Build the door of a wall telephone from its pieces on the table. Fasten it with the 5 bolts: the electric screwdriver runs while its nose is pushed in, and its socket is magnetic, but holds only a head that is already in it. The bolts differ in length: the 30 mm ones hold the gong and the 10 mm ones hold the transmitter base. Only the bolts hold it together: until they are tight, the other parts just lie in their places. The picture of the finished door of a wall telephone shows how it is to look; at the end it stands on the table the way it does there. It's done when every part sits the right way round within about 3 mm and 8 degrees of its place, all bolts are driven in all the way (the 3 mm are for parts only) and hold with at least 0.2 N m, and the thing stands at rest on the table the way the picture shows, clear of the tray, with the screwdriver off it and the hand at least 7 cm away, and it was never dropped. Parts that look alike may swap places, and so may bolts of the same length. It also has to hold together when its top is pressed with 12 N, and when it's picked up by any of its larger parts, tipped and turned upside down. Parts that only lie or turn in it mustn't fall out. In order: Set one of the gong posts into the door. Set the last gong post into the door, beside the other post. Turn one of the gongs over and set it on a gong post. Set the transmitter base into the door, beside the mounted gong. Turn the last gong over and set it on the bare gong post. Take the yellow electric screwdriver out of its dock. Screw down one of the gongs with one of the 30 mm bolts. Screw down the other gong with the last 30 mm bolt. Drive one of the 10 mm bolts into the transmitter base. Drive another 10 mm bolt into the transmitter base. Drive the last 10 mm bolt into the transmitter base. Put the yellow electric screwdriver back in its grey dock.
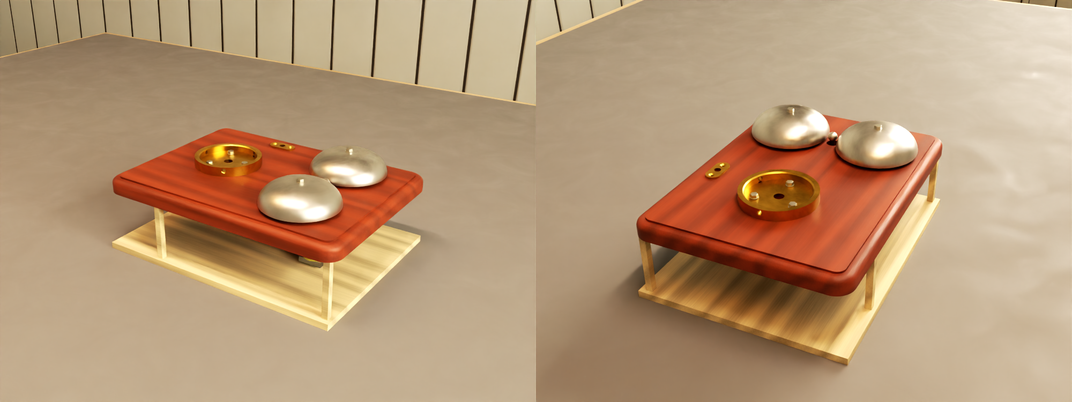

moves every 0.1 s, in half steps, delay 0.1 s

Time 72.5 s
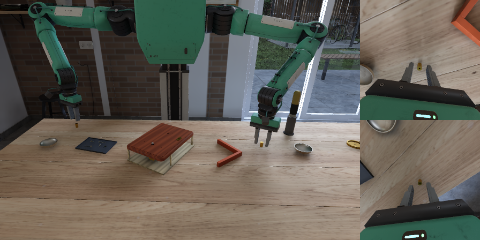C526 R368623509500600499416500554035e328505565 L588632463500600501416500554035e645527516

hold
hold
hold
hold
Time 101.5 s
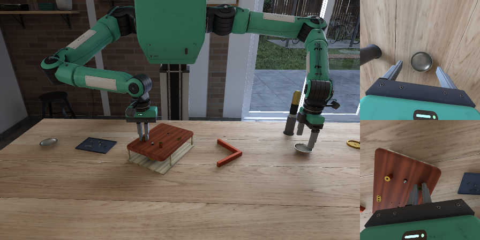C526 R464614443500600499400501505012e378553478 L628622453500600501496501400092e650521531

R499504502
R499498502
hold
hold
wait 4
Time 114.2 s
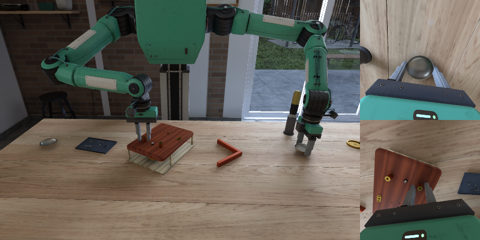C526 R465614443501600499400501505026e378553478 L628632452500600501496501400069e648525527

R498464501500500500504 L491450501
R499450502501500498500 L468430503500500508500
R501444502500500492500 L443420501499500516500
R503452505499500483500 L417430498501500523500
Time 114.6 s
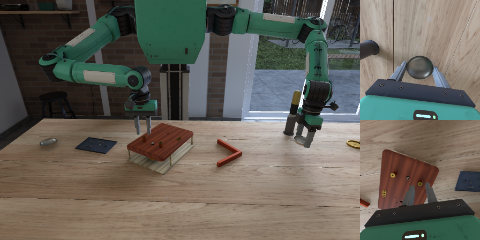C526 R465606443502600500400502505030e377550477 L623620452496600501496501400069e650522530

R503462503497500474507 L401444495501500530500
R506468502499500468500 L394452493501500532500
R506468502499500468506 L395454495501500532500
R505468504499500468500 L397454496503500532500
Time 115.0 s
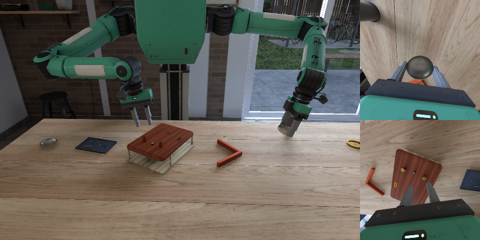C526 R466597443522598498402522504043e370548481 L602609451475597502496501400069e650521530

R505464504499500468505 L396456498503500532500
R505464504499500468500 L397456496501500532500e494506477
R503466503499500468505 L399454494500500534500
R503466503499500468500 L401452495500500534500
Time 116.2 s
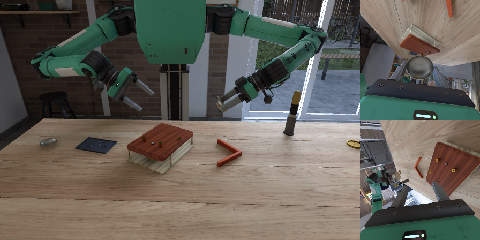C526 R470574444580559496441580503073e354554502 L534579447417556504496501400069e643530513

R501460502497500468505 L399446496501500532500e469536451
R502460501497500468500 L399446494501500532500
R501460502499500468506 L400446492501500532500
R503460503499500468500 L402448493501500532500
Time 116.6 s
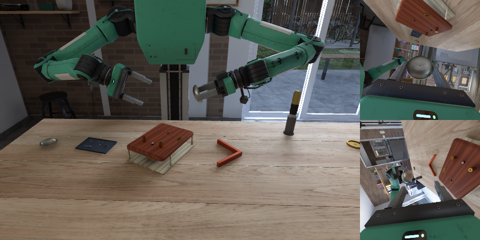C526 R470566444592539495461592501084e352559508 L512567446407535505495501400069e637538503

R503460503499500468505 L406450494501498532500
R503460503499500468500 L407452497501498532500
R503460505499500468504 L410454500499500531500e438556462
R501462504499500470500 L424460502499500525500
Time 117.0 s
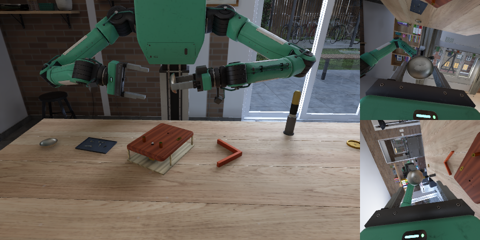C526 R471557444599516495484599501093e354566513 L491557444401512505495501400069e625550494

R499466504497500474500 L443468501500498519500
R499478502499500483500 L470484501
L493494502
hold
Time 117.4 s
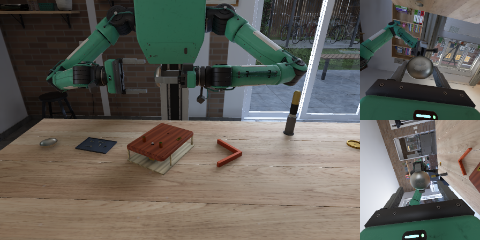C526 R471552444600500495500600500093e358573517 L480552444400501504496501400069e616558489

L501498502
hold
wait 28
R507498504
R525498506500498500500
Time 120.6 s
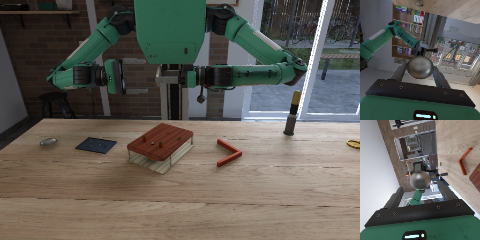C526 R471552444600500495500600500093e359573517 L480552444400501504496501400069e616558489

R540498506500496500500
R543498505
R537498503500498500500
R533498502
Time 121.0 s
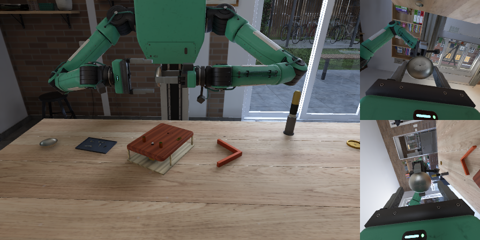C526 R478552445600500497500600500093e362574513 L480552444400501504496501400069e616558489

R525498501e512500483
R511498504
R501498502
hold
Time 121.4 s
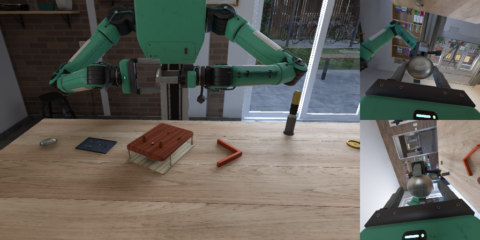C526 R483552444600500498500600500093e365575510 L480552444400501504496501400069e616558489

R501498502500500500460
R501498502500500500460
R499498502500500500460
R499498502500500500490 L501498502499500502500
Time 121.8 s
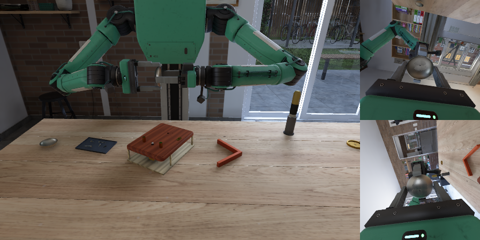C526 R483552444600500498500600500070e365575510 L480552444400501504496501400069e616558489

R499498502500500500490
R499498502500500500490
hold
hold
hold
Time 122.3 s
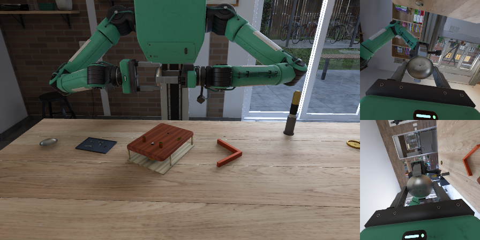C526 R483552444600500498500600500069e365575510 L480552444400500504496501400069e616558489

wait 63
L499498502500502500523
hold
hold
hold
R497498503 L508498502
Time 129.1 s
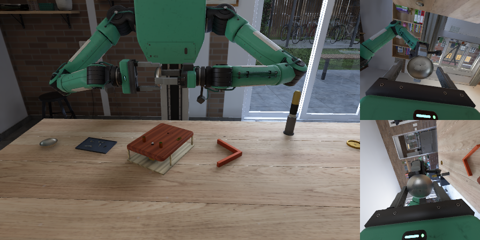C526 R483552444600500498500600500069e365575510 L480552444400500505495501400092e616558489

R484500504 L529498502
R472504502499500502500 L549500504498500499500
R470512503498500508500 L561504506497506495500
R474520503498498514500 L565508507497512491500
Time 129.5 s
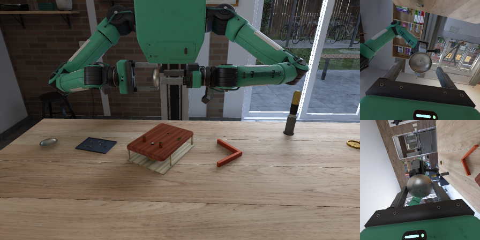C526 R479553444600501497499600500069e362573512 L488552445400501505495500400092e621557494

R483524501497496522500 L562514509492520485500
R489526501496496528500 L557516511489526482500
R493530502498496529500 L556518515489530480500
R493534502498496529500 L555518519489530480500
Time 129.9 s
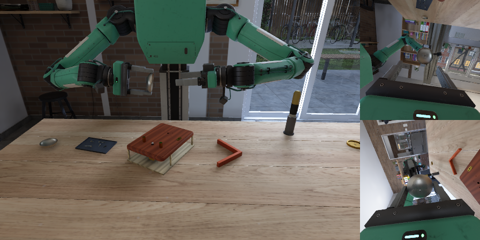C526 R476558444599516499484599498069e358568510 L500555446402511518481496402092e625552496

R493534502496496528500 L555518517489530480500
R493532502496496528500 L555520517489530480503e505470485
R494532500498498529500e496468474 L556522515488530478500
R493532502498498529500 L559522514488528478496
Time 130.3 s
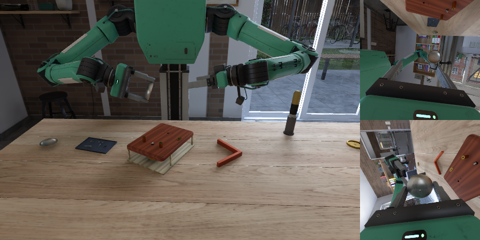C526 R474567444592539502461592495069e356560505 L514560449413530540456493410095e628544494

R493530502496496528500 L559520512489528480500
R495532503496496528500 L559520512489530480500
R493532502495496530500 L559520512490530478500
R493530502497496530500 L559520512490530478500
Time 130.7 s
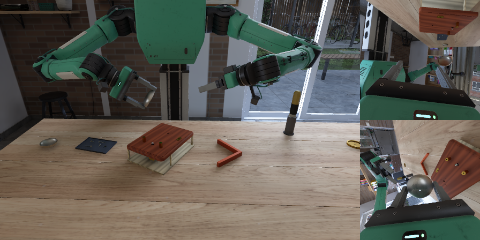C526 R473574444581558503442581492069e356555499 L528565451429546554437494423091e628540492

R491528501498496529500 L559522512487530479500
R491530501496496528500 L557522511487530479500
R492530500496496528500 L560520510489530482500
R492530500498496529500 L562518510487532488503
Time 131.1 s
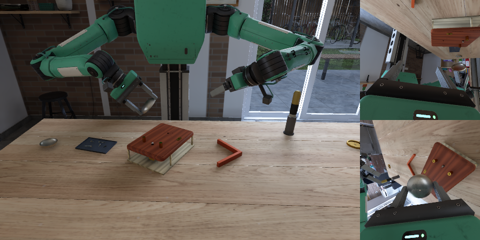C526 R472580444569573503428568488069e358552495 L539569453448559562422498437091e628537491

R492530500498496529500 L565518512486534492500
R491530501496496528500 L568518510487534496496
R491530503496498528500 L568518510486534498500e510486507
R491528501496496528500 L568520510486534498500e513472506
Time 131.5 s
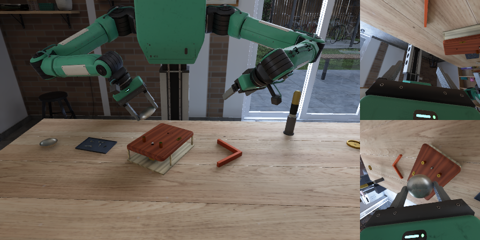C526 R470588444551586504415551485069e362550489 L554574455468568566409498458091e630536492

R489528501496496528500 L569520508487534496500e515462507
R490528499496496528500 L567520508487534496500e515460507
R489528501498496529500 L567520508486534498500e514468510
R491526501498498529500 L569520506486534498503
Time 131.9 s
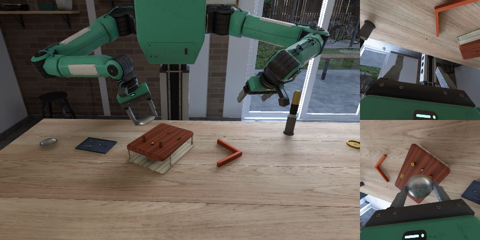C526 R468595444532595502407531481069e367548484 L569578456486575565401496483090e634528494

R489526501496496528500 L569520506487534496500
R489528501496496528500 L565522507487534496495
R489528501496496526500 L563520505486534498500
R491530501497498522500 L563518505486534498500
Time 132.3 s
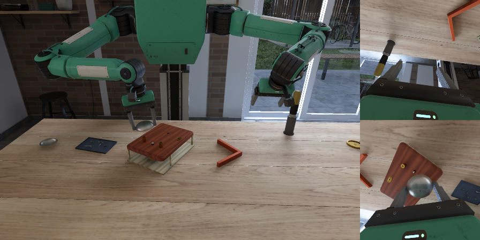C526 R466601443510599501403510478069e374547478 L585584457504581559401497510089e638525500

R495536503498498512500 L565518507486534498500
R497540503 L567516508487534502500
R497538503500500500500 L565516507490536505500
R498528501 L563516507492536506500
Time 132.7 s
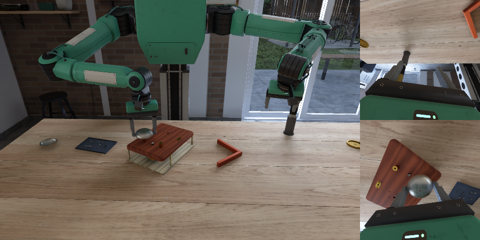C526 R465609443500600500403500477069e378549476 L600588458517586547407499535088e642524508

R498514499 L563516507491534508500
L565516507491534508503
L563518505490536505500
L561520504490536505496
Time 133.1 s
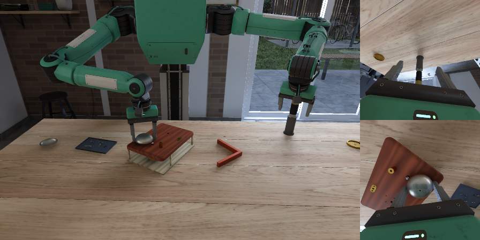C526 R465614443500600500403500477069e378550477 L614592459523590537419496559091e647521518

L561520504491534508500
L563518505491534508500
L563518505491534508500
L561518504491534508500
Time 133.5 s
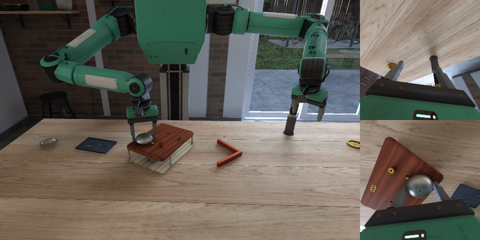C526 R465614443500600500403500477069e378550477 L631598460525594522441497581087e650517531

L562516502491534508500
L564516503491536508503
L561516506493536508500
L560518508496534507496
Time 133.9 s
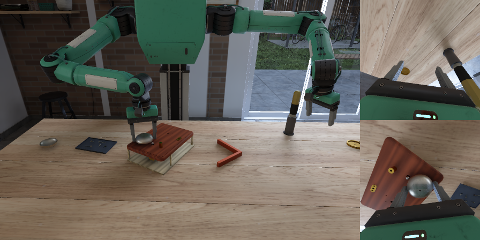C526 R465614443500600500403500477069e378550477 L643602460524596512462498592091e651515538

L560520508500534508500
L560518508501536511500
L560516508499536510500
L562516510500534508500
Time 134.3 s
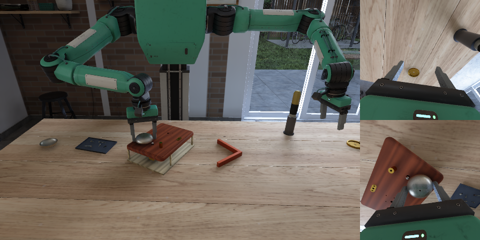C526 R465614443500600500403500477069e378550477 L657607461518598505488497599087e652513542

L560516510500534508500
L558518509501536509503
L558518507501536509500
L559518505499536510496
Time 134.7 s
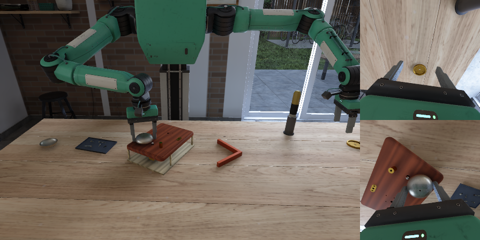C526 R465614443500600500403500477069e378550477 L672612463511599502518496598090e652513543

L560518508499536510500
L558520509501536509500
L554522508500534508500
L544526507500530506500
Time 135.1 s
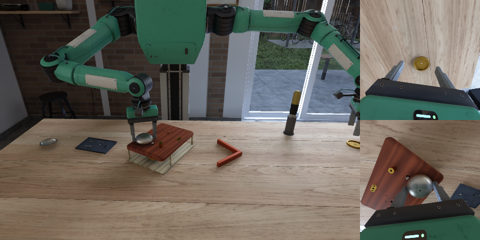C526 R465614443500600500403500477069e378550477 L684616464504600500541498591086e652515539

L527532506e493520462
L511532504500506500500
L503518503
L499504502
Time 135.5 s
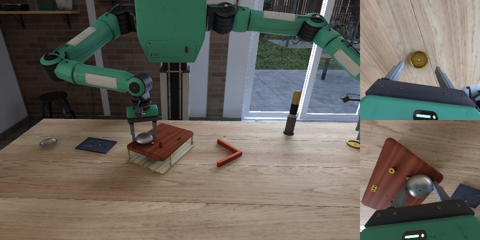C526 R465613443500600500403500477069e379549477 L691623464500600500554500584086e650519533

hold
hold
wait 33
R498500501
R498504501
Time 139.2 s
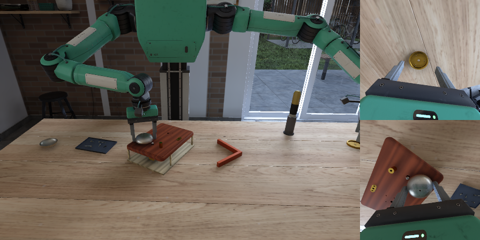C526 R465614443500600500403500477069e379549477 L692624464500600500554500584086e650520533

R498506501
R498506501
hold
R499500502
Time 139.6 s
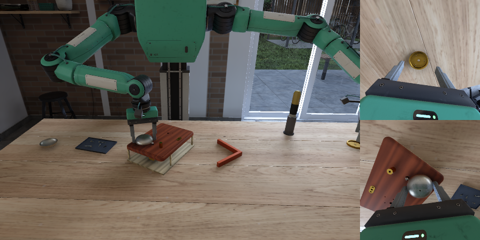C526 R465615443500600500403500477069e379550477 L692624464500600500554500584086e650520533

R499500502
R499502502
R498502501
R498498501
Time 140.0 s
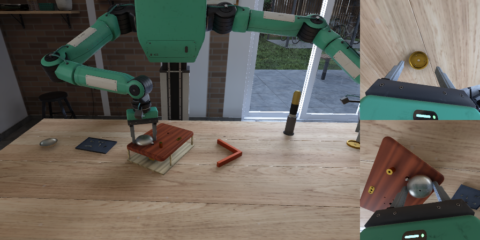C526 R465616443500600500403500477069e379550477 L692624465500600500554500584086e650520533

hold
hold
hold
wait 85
R499498502500500500514 L498502501
